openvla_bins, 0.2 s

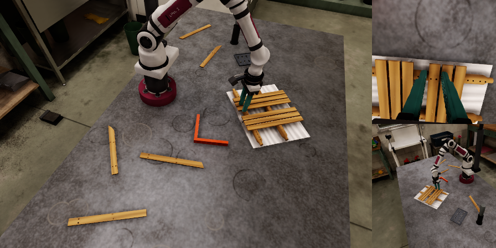R 239 -76 941, -4 62 78, -21 -77 60, 27. Camera 745, 0 -61 -79

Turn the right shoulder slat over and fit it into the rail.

128 125 122 128 128 128 87
